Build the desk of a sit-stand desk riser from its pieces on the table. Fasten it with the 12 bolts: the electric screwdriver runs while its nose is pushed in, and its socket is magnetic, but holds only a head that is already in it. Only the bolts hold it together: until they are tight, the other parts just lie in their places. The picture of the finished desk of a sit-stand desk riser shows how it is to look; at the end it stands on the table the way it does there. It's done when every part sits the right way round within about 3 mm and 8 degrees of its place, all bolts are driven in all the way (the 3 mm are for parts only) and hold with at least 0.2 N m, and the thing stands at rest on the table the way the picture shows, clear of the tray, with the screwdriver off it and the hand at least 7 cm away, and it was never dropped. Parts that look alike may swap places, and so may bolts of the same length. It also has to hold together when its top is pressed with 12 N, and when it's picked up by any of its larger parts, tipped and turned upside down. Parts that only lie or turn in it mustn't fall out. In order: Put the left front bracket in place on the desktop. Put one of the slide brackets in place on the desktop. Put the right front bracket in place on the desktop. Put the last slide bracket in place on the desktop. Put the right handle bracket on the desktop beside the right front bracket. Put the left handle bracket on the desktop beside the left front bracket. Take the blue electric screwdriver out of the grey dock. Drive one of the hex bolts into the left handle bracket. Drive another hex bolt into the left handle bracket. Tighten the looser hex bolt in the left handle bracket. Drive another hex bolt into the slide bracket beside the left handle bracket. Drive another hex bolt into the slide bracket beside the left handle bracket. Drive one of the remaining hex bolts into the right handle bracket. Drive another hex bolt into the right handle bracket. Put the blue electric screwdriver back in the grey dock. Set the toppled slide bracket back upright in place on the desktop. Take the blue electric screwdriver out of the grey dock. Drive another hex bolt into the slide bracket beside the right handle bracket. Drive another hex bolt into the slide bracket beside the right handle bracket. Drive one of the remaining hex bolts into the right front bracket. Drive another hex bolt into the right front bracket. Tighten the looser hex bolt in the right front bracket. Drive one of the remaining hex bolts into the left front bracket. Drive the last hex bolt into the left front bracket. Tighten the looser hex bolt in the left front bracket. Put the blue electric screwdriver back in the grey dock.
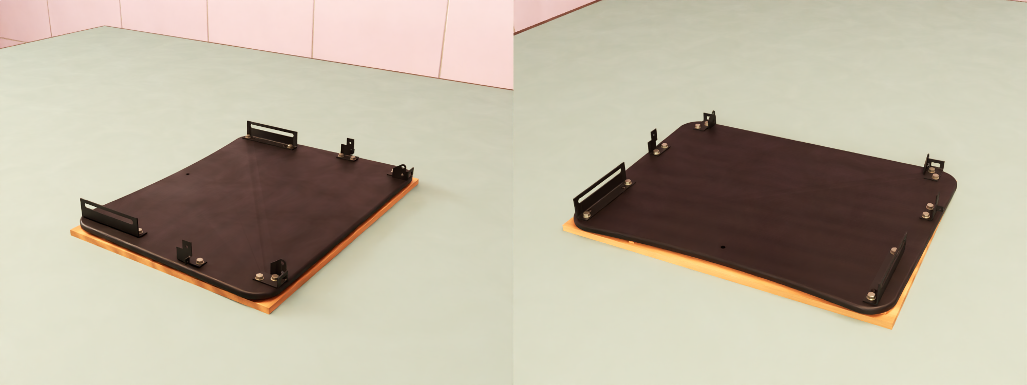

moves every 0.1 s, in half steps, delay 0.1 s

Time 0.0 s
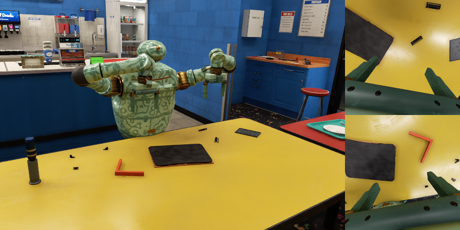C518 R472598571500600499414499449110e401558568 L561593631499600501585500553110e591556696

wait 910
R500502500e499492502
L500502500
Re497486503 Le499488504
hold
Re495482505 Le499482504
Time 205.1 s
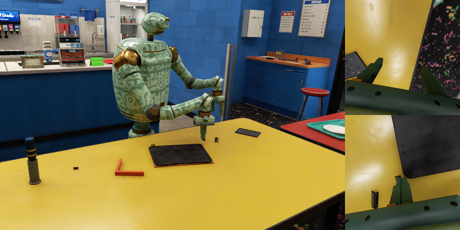C518 R549653623500600499402500480000e479611608 L583642717507600503455500589087e539602776

R464518497
R477518498
R487516497
R496512499
R498508501
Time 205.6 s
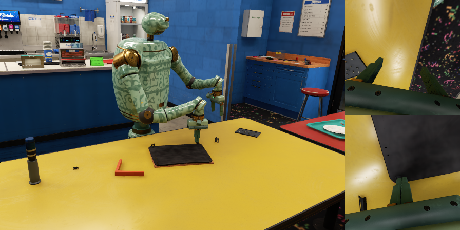C518 R541658622501600499402500481000e471615606 L583642717507600503455500589087e539602776

R498504501
R498502501
hold
R500500500
hold
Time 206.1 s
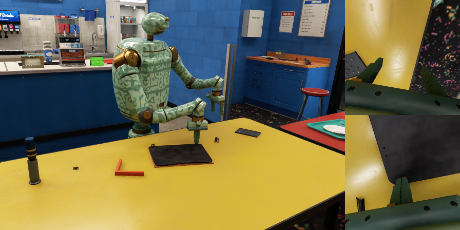C518 R541660622500600500402500481000e471615606 L583642717507600503455500589087e539602776

hold
hold
hold
hold
hold
hold
hold
hold
hold
hold
hold
hold
hold
hold
R498500501
R498502501
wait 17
R499500502
R497500503
hold
hold
hold
R500500500
hold
hold
hold
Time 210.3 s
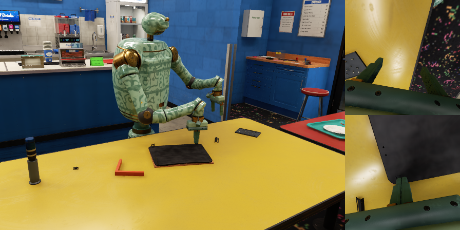C518 R541660623500600500402500481000e471615606 L583642717507600503455500589087e539602776

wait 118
R500500500500500500514
R500500500500500500510
hold
L497500490500502500500
L496504476500506500500
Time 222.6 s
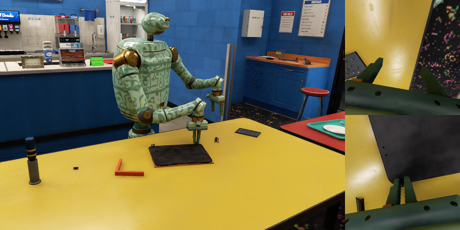C518 R541660622500600500402500481010e471615606 L583642717507600503455500589087e539602776

R498498501 L491508453501512502500
R500494500 L488514431501520502500
R500484500 L487514412499524502500e514528428
R500474500 L485514405499526502497
R497464497 L484514401499526502500
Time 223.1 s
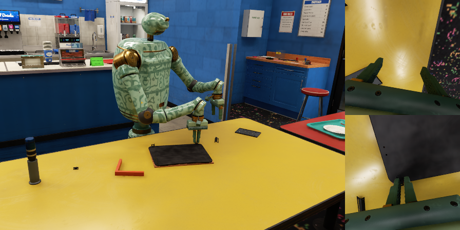C518 R541658623500600500402500481010e471615606 L581645702506600502468500595087e542606764

R495456491 L484512401501526502500e505516412
R483458474 L484514401499526502500
R468468451498500499500 L485516405499526502500
R455480433496500499500e460480422 L484516403499526502500
R448488421494500502500e452466405 L484514403499524502500
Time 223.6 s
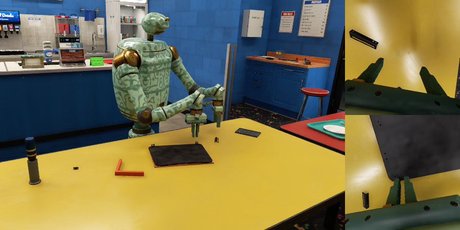C518 R537648617501600499402501480010e469614601 L577649675503600501492499600084e544610740

R444494416496500501500 L485514407498524501500
R442496416496500501500 L487512414496522501500
R440496417496500501500 L491510434496518501500
R441494419496500499500e429484461 L495508458498512501500
R441494420496500499500 L497506482
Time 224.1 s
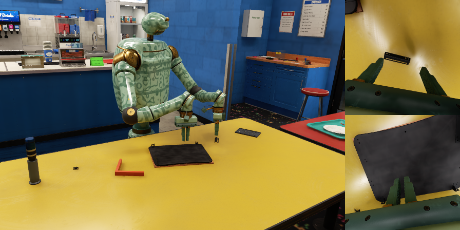C518 R522646594502600494402501480010e452607581 L573653651501600500514500599084e544607719

R441494419494500500500e431480473
R445494419
R451494426496502501500
R464494443496502501500 L500500500
R476494463
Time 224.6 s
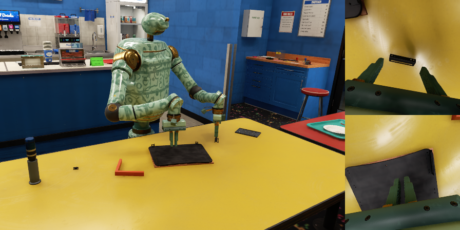C518 R507644572503600491402501481010e434601574 L573654649501600500516500599084e544607717

R487496481498500501500e485498500
hold
hold
hold
hold
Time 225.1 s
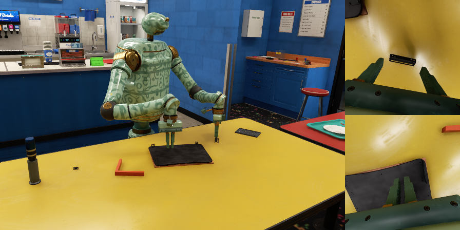C518 R504643567503599489402500481010e430600573 L573654649501600500516500599084e544607717

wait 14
L498502501
L499510502
L501520502
L501528502
L501530502
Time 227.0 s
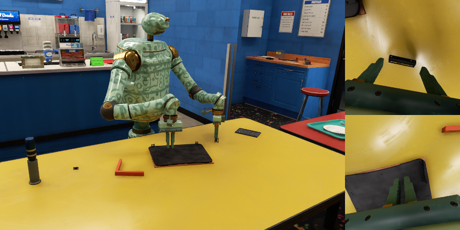C518 R504643567502599489402500481010e430600573 L573656649501600500516500599084e543607717

L501526502
L500518500
L500512500
L500510500499500502500
L500506500
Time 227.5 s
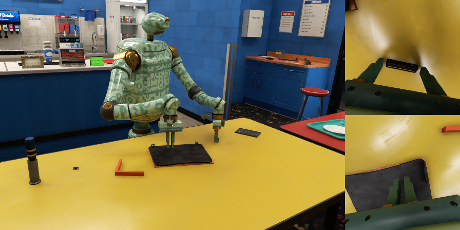C518 R504643567502599489402500481010e430600573 L573663649501600500516500599084e542608717

L500502500500500500500
hold
L499500502
L499500502500500500460
L500500500500500500460
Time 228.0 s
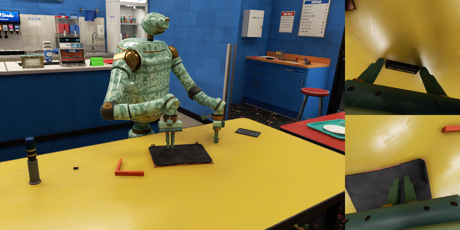C518 R504643567502599489402500481010e430600573 L573664649500600500516500599084e542608717

L500500500500500500460
L500500500500500500490
L500500500500500500490
L500500500500500500490
hold
R500500500
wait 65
L498496501
L498492501
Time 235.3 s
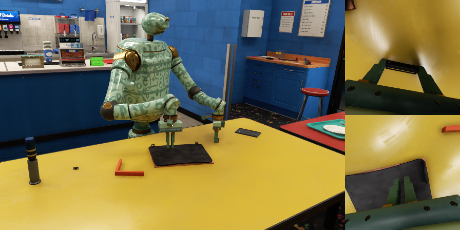C518 R504643567502599489402500481010e430600573 L573664649500600500516500599073e542608717

L499482502
L500466500
R502496508501496498500 L498452499498504501500
R507494517507492496500 L494446500494510502500
R514490538515486494500 L487452499489522505500
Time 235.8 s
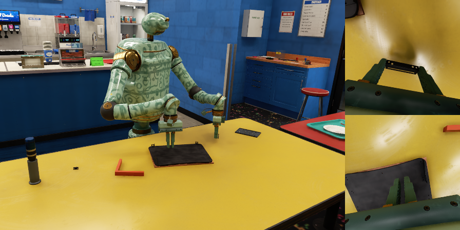C518 R504643568504599490402502479010e430600573 L572655649500600498518502598073e543608717

R525486564524478487500 L479466497482538509500
R532482580531472483500e506518515 L472480497475550509500
R535478586534468479500 L466488497469556508500
R540476587533466477503e513526525 L464488497466558505500
R541476590533466475500 L462484496465556501500
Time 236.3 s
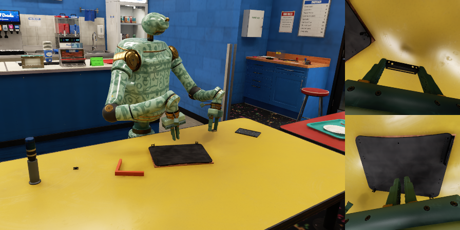C518 R513639587517597518412523459010e432603576 L565648649489597479556524579073e543610726

R539476593533468470496e515536540 L464482495462556498500
R537478592533470468500 L466484497462554496500
R537480592530470467500e517542555 L465482495459552492500
R539478591528472466500 L465480495458552489500
R539476591528474464500e523540568 L466480497457550487500e466520526
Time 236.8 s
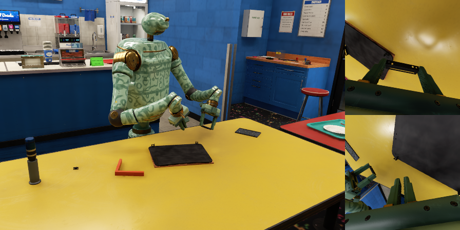C518 R524633613532579552439559448008e437612587 L555643648475585454587540528073e538614736

R538476589527476462500 L464480497455546485500
R539480583526480464500e524534574 L464480495452544482500
R535488576521484470500 L466480497451542478500
R529498563513490480500 L468480496453538478500
R523508548506496490500 L468480496454534475500
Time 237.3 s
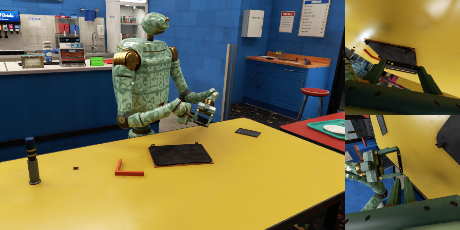C518 R535628636541553575471585456008e443622606 L545638648464565433593524473073e528619743

R517512531503498495500e512508536 L474484497459528480500
R509510518 L481488497472518487500
R505506509 L489494499485510492500
L496498499495504495500
R500500500
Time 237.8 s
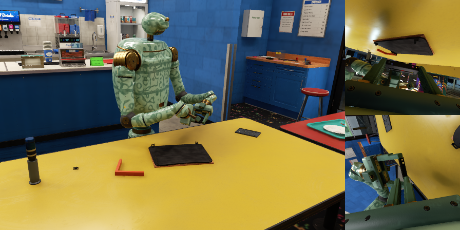C518 R538630642541550576475587457008e446624613 L540635648459551424588501453073e521622745

R500500500
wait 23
R501500502
R502502506
R503506510498502501500
R506512515496502501500
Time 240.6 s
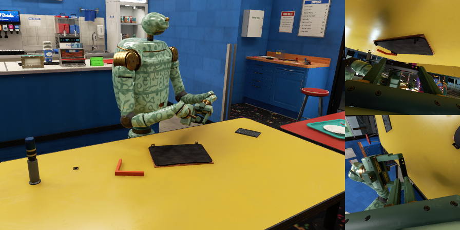C518 R539631643541550576475587457008e446624614 L540635648459551424588500453073e521622745

R511514518
R510510516498500501500
R507506512 L500498500
R505506509
R502504508
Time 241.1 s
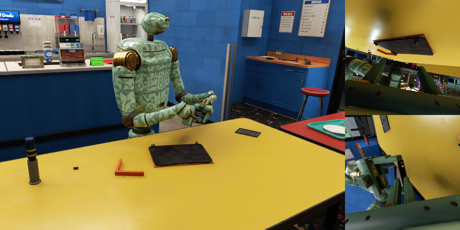C518 R541634647541552575474586455008e448624617 L540635648459551424588501453073e521622745

R502504506
R501504504
hold
hold
R500498500500500500492
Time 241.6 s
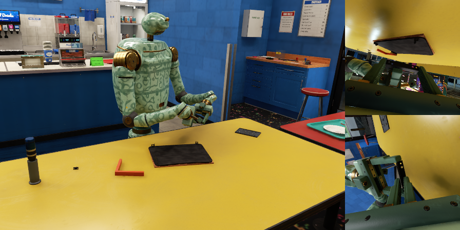C518 R541635648541552575474586455008e448624619 L540635648459551424588500453073e521622745

hold
hold
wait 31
L498500501500500500514
hold
hold
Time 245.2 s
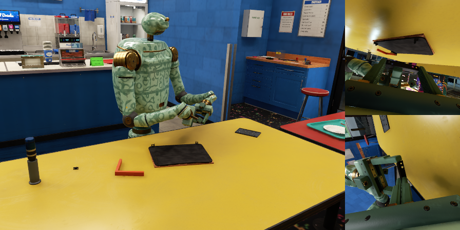C518 R541635648541552575474586456000e448624619 L540635648459551424588500453073e521622745

hold
L501498502
L502496506
L505492511e499500504
L512486520
L518482535502500499500
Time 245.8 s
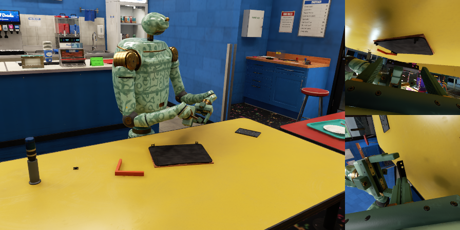C518 R542635648541552575474586455000e448624618 L541634649459551424588500453087e521622746

L526480551505500497500
R502502493499502502500 L534488565512500493500
R506504482 L541500576522502488500e539472552
R515510463498502507500e518496483 L548508585529502486500
R525518437493504512500 L551514590535500482500
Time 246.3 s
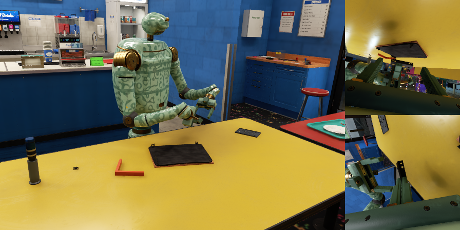C518 R542635646541553574472585455000e449624617 L549631664463560430588500453087e528617758

R533522421490508517500 L554516593536500480500
R534524410487512522500 L552516594536500480500e533456547
R535526408484516527500 L554516591537502482500
R533528408480520534500e555468456 L555520589537502482500
R532526413477522537500 L555522589537500482500
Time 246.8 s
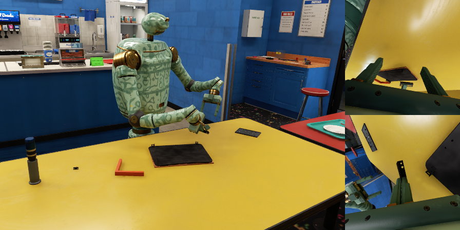C518 R551642625536566565454574451000e460619605 L563635689476586454588500453087e538605772

R532524417473526538500 L554520591536500480500e516466527
R528522420469530537500 L551518588536500480500
R527520424468532535500 L547518583535500482500
R527518431468536535500 L541516570529500484500
R527516437465536532500 L529510548520500488500e502494506
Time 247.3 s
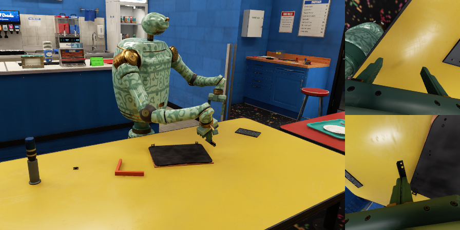C518 R559649601521590538420538453000e476608596 L578641713492599485588500453087e542595780

R524516442464534528500 L516506527511500495500
R521514449466534526500 L505502509
R518510458470530520500
R511506472476520513500
R507504486487510506500
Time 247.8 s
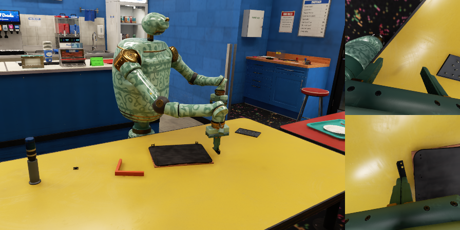C518 R564653585502600506403503476000e491596597 L582642720497600495588501453087e543594781

R503502495494504502500
hold
hold
hold
hold
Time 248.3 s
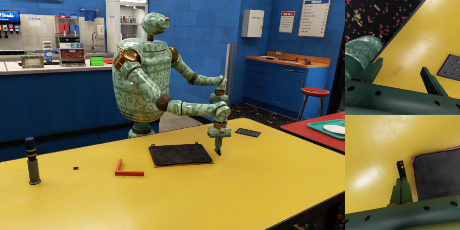C518 R565654583499600499402499481000e494594598 L582642720497600495588500453087e543594781

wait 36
R496500501
R490502501
R481504499
R469510500
R459516501
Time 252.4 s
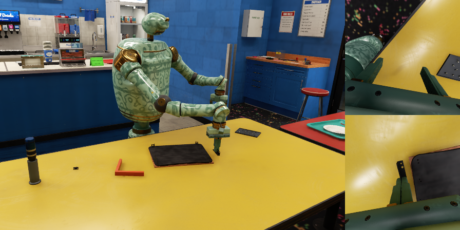C518 R563654583500600499402499480000e492596598 L582642720497600495588501453087e543594781

R459518501
R467518499500500500500
R479520499
R487518499
R496512501
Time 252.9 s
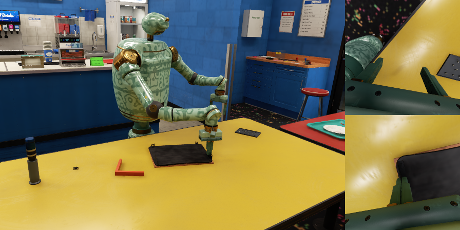C518 R554659583500600499402500480000e482604596 L582642720497600495588500453087e543594781

R499506502
R501502502
R501502502
hold
hold
hold
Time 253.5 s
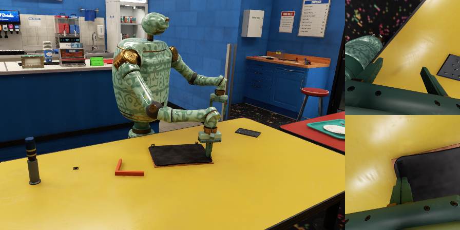C518 R554661583500600499402499480000e482604596 L582642720497600495588500453087e543594781

hold
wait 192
R500500500499500498514
R500500500499500498508
R498500499500500500500
R496500499
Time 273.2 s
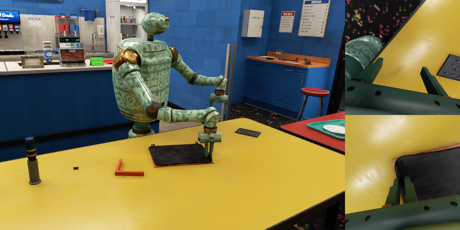C518 R554661584500600499402500480006e482604596 L582642720497600495588500453087e543594781

R494500500
R496498499
hold
hold
R500500500
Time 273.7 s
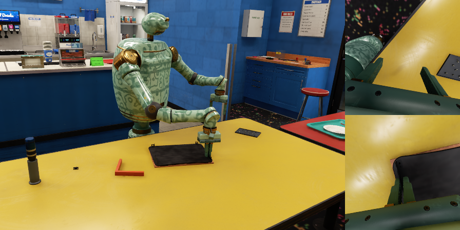C518 R553661583500600499402500481006e481605596 L582642720497600495588500453087e543594781

R501500502
R502500501
R502496501
R501492502
R500484500
R499476498
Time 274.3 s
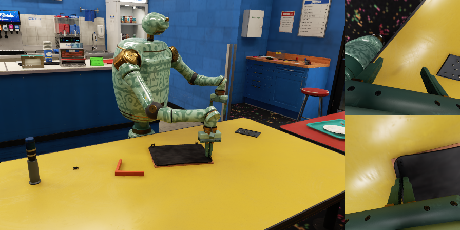C518 R554660584500600499402500480006e481604596 L582642720497600495588500453087e543594781

R499464498
R498456501
R499460502
R501472502
R500484500
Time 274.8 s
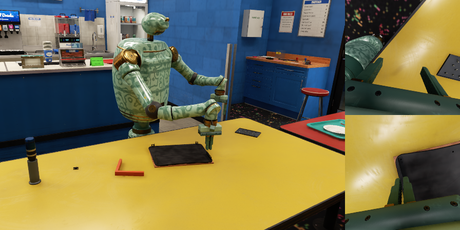C518 R553651584500600499402500480006e481604596 L582642720497600495588500453087e543594781

hold
hold
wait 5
B500500496
B500498487
B499497475
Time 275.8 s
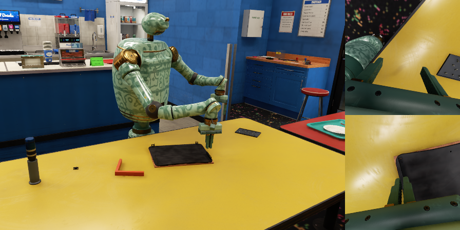C518 R553650583500600499402500481006e481603595 L582642719497600495588500453087e543594780

L498498499 B499496463
B499494452
B498493444
B498492436
B498491429
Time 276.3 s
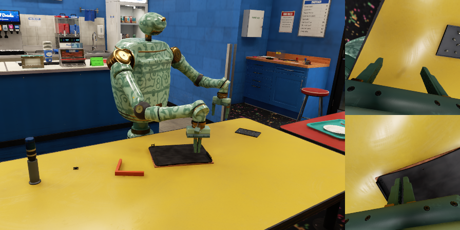C518 R534650567500600499400500496006e465603590 L583642698496600496580501440087e554594764

B498491426
B498491425
B498491425
B498491426
B498491432
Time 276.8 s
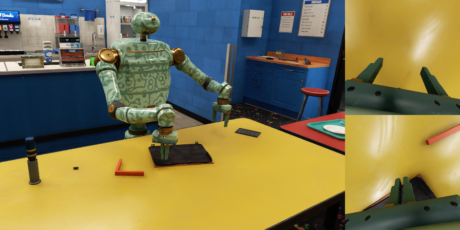C518 R492650547500600499403500524006e432603588 L576642658495600497560501420087e566594730

B498492438
B498493445
B499494455
B499496466
B499497478
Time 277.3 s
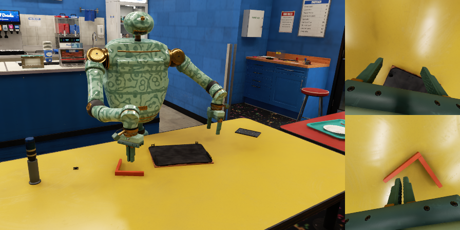C518 R456650539500600499411500545006e407603593 L562642629494600498540501409087e569594701

B500499489
hold
hold
hold
hold
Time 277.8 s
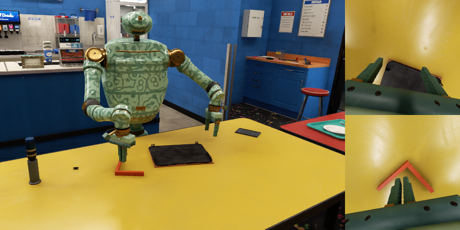C518 R449650539499600499413500549006e402603594 L560642624494600498536501407087e569594696

hold
hold
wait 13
R492500502500498500500
R480502503500494500500
R460504507502486499500
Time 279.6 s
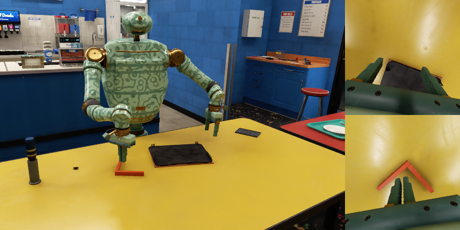C518 R449650539499600499412500548006e402604595 L560642624494600498537500407087e569594696

R434506509502476499500
R416508512502470501526
R408512512504468501500
R404510511504468501500
R402506512504466499500
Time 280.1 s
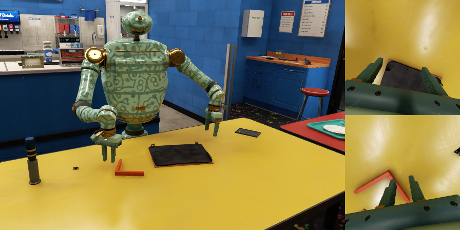C518 R431652541499600501404499528032e387607598 L559642624494600498537500407087e569594696

R400504512504466499500
R400504512504466501500
R406508511504468501500
R414512511504470499500e449494524
R430512510504476499500
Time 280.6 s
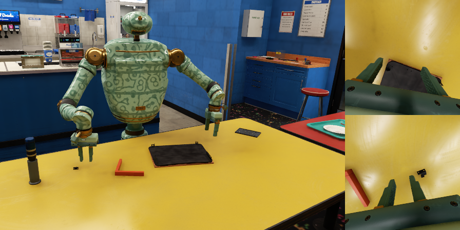C518 R404654544499600503400499496032e366606604 L559642624494600498537500407087e569594696

R454508506502484499500
R474504503502490501500
hold
R498500501
hold
